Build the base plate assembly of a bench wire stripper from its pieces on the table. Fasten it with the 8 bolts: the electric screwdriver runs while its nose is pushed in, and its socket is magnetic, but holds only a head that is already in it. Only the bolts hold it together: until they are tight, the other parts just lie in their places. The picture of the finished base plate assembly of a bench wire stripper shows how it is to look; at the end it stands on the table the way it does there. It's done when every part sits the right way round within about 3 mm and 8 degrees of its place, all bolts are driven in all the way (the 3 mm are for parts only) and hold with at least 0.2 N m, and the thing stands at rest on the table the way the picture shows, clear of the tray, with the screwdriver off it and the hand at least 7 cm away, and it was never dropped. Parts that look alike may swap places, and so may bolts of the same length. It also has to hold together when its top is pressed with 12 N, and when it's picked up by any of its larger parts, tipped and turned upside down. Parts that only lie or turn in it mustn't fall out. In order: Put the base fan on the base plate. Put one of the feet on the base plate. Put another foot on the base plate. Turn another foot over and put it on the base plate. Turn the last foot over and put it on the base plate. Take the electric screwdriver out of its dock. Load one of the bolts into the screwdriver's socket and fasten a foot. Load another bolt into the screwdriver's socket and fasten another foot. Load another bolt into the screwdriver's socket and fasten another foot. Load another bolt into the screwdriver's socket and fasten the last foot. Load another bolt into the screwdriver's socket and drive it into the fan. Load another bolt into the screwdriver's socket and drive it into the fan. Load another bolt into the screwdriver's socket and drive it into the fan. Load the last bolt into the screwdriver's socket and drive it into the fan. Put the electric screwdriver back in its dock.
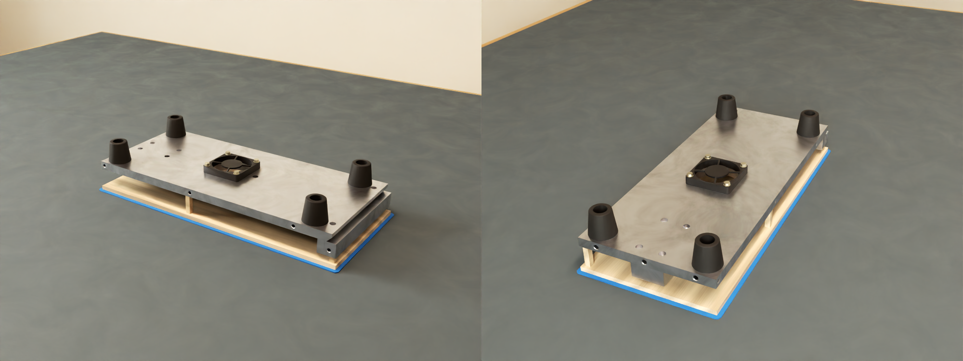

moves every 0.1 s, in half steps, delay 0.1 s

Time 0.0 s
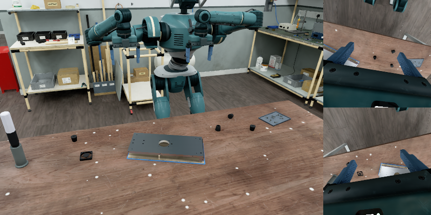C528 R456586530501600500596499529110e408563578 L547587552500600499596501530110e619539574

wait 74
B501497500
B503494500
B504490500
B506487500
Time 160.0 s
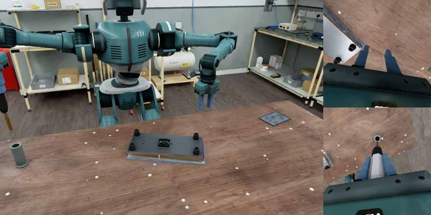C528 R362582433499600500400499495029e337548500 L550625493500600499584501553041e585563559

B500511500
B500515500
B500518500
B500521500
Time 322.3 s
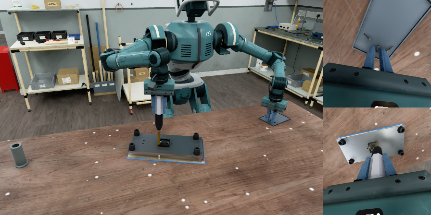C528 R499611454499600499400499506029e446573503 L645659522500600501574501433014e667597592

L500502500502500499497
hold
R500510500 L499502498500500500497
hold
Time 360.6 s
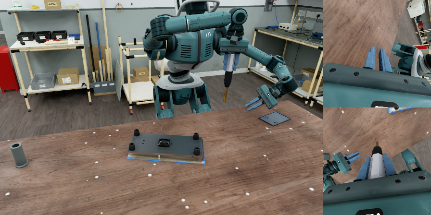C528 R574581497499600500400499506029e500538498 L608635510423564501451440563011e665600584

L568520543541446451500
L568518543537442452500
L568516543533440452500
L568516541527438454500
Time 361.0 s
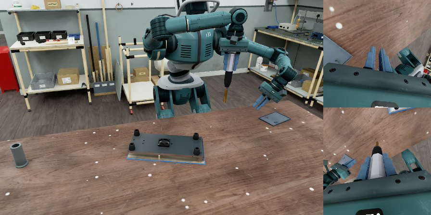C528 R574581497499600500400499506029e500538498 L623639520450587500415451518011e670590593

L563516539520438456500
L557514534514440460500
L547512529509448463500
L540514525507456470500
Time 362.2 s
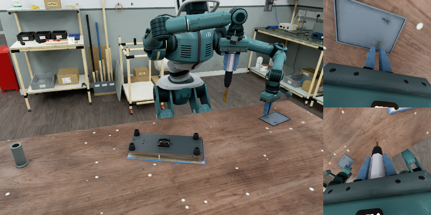C528 R574581497499600500400499506029e500538498 L645654533500600501417501445011e672586602

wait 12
L500502500
L502508499500502500500
L501514497500504500500
L501518497500504500500
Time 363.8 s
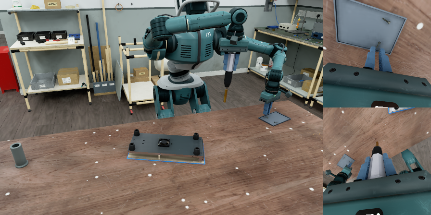C528 R574581497499600500400499506029e500538498 L645655533501600501416501446011e672587602

L502516499500504500500
L502512499
L500510500
L500508500
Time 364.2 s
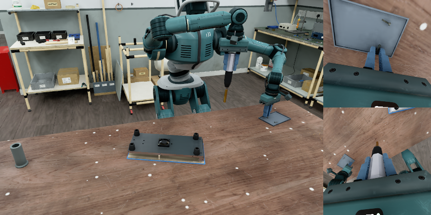C528 R574581497499600500400499506029e500538498 L645658532501600501415501448011e671588601

L500506500
L500504500
L498504501
hold
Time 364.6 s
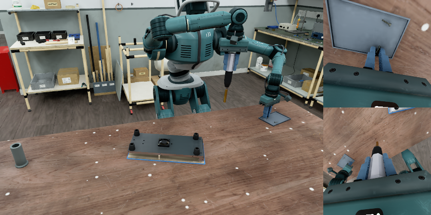C528 R574581497499600500400499506029e500538498 L645659532501600501415501448011e671588601

L500502500500500500497
hold
hold
L500502500500500500497
hold
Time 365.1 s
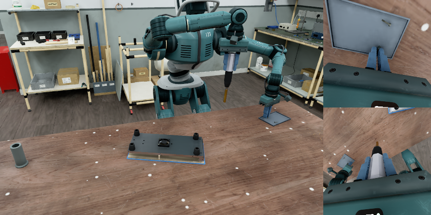C528 R574581497499600500400499506029e500538498 L645659532501600501415501448006e671588601

hold
L501500502
hold
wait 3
Le494524506
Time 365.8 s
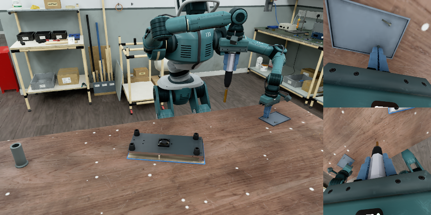C528 R574581497499600500400499506029e500538498 L645659532501600501415501448001e671588601

hold
hold
R499496498 L500496500
R496494495 L500478500501504502500
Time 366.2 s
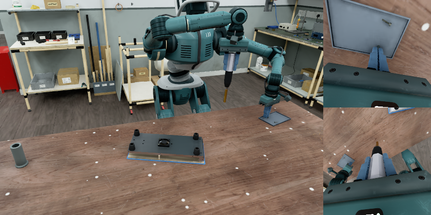C528 R574581497499600500400499506029e500538498 L645659533501600501415501448001e671591602

R493494492 L499460498499506504500
L494452496500508506500
L485458492499512509500
L477470486496520514500
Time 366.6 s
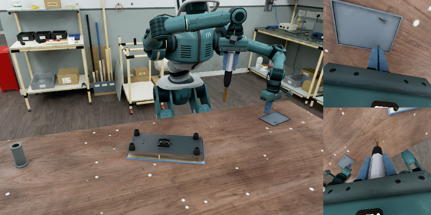C528 R573580496499600500400499506029e499538498 L644651532497600501412498452001e671589603

L467480483496530520500
L455486477494540527500
L443488472492548534500
L429486468488556542500
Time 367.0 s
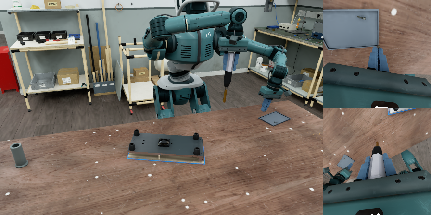C528 R574581496499600500400499506029e499538498 L636647527481598500405481475002e671589600

L423480464483560545507
L422478460475560546500
L421476456467560548500
L417476457463560550500
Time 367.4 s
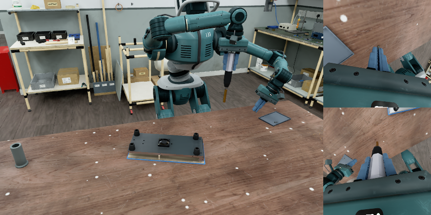C528 R574581496499600500400499506029e499538498 L620643519450587501415451520002e669595593

L415474458460556551500
L416472453453550551500
L418472453447544551500
L419474457445540551500
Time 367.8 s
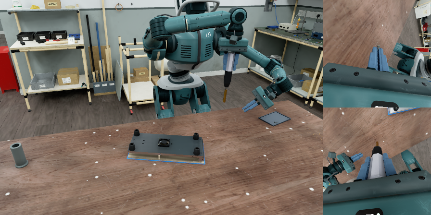C528 R574581496499600500400499506029e499538498 L604638511426567503448439560002e662605583

L420474460444536549500
L423474462442528548500
L427472462443518545500
L437474468450512539500
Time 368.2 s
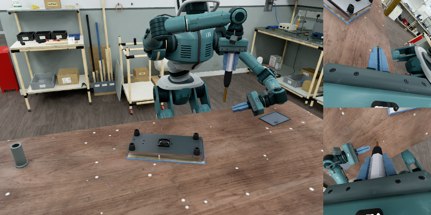C528 R574581496499600500400499506029e499538498 L585631501406533503491464593002e651616575

L448480475456510533500
L460486481464508526500
L472490486473506521500
L482492489483504514500
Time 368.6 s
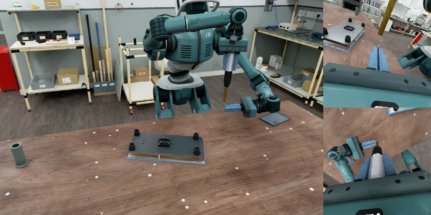C528 R574581496499600500400499506029e499538498 L574627496401511503503493600002e640624569

L489496493490504507500
L495498497494502502500
L497498499498500501500
hold
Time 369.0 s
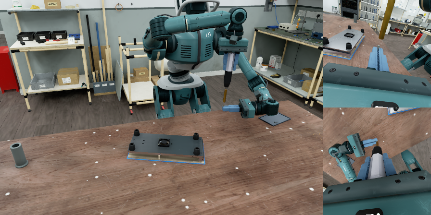C528 R574581496499600500400499506029e499538498 L572626495400507505505500600002e637625567

L500500500
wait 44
R500500500
R500506500
R500514500
R499518498
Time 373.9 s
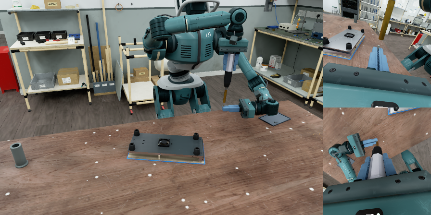C528 R574581496499600499400499506029e499538498 L572626494400507505505500600002e637625567

R500520500
R500522500
R500520500
R500518500
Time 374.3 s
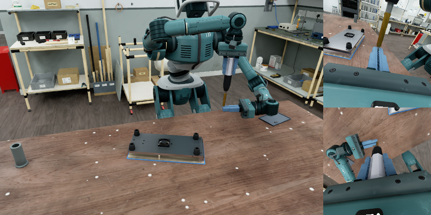C528 R574586496499600499400499506029e499540497 L573627495400507505505499600002e637625567

hold
R500504500
R500504500 L500492500
hold
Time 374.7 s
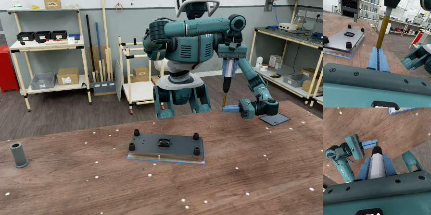C528 R574587496499600500400499506029e499541497 L572627495400508505505500600002e637625567

R500508500
hold
L500496500499500503507
hold
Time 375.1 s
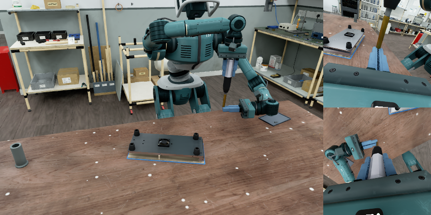C528 R574587496499600500400499506029e499541497 L573627495400507505505500600003e637625567

L498496501501500502507
hold
R500508500
R501508502
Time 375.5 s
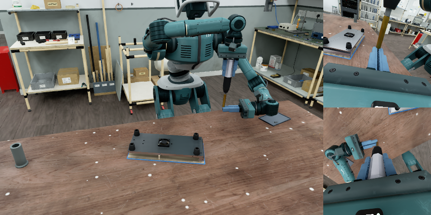C528 R574587496499600500400499506029e499541497 L572626495400507505505500600003e637625567

hold
hold
hold
hold
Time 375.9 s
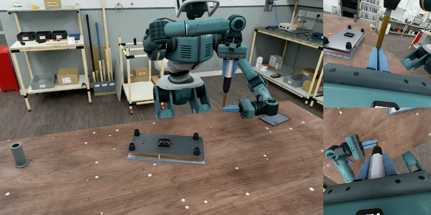C528 R574587496499600500400499506029e499541497 L572627495400507505505500600003e637625567

L500496500
R500506500
hold
hold
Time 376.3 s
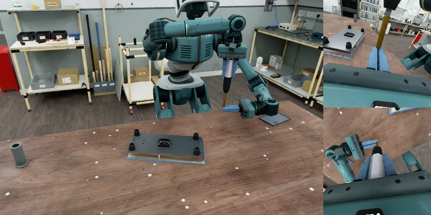C528 R574587496499600500400499506029e499541497 L572627495400507505505500600003e637625567

hold
hold
hold
hold
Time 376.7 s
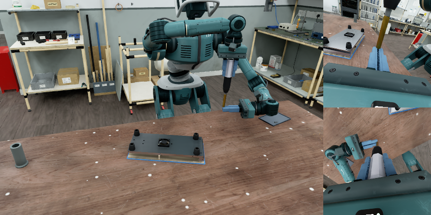C528 R574587496499600499400499506029e499541497 L572627495400507505505500600003e637625567

L500496500
hold
hold
hold
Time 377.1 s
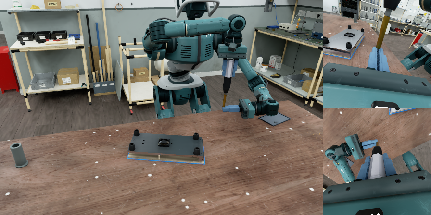C528 R574587496499600499400499506029e499541497 L573626495400507505505500600003e637625567

hold
hold
hold
hold
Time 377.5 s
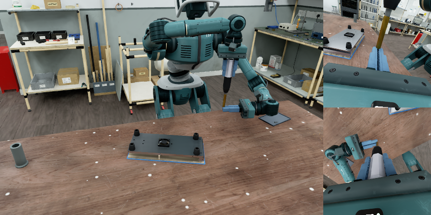C528 R574587496499600499400499506029e499541497 L573626495400507505505500600003e637625567

hold
hold
R500504500
R500496500
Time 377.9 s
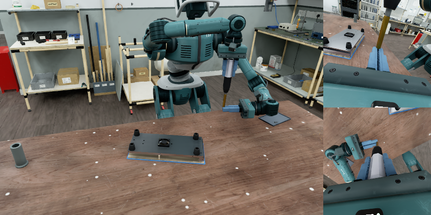C528 R574587496499600500400499506029e499541497 L572626495400507505505500600003e637625567

R500490500 L500496500500500500514
L500498500500500500511
hold
hold
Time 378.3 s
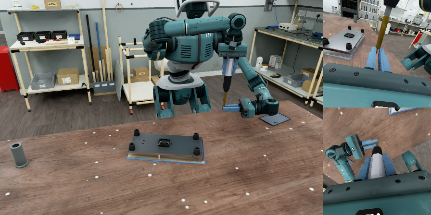C528 R574586495499600499400499506029e499541497 L572626495400507505505500600012e637625567

R493498498 L509504501
R477500488 L532502500
R457504478 L554502499501500497497
R439506467 L568504501503498489500
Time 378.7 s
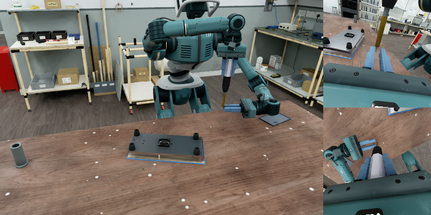C528 R573586495499600500400499506029e497541497 L574626495400507505505500600014e638625567

R427506462 L575510510505498477500
R421506462 L582520520509496462500
R418508461 L587526529513494450500
R420508460 L593526535517494440500
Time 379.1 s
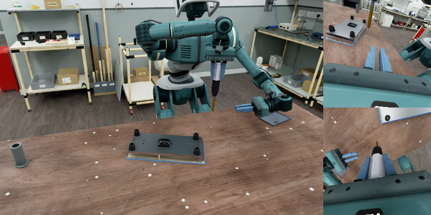C528 R557588487499600500400499506029e483544495 L591628496403522504503495600011e646619570

R422508460 L600526535517492436500
R421508458 L601524535515490434500
R420506459 L604524536512486433500
R420506459 L610526541510484434500
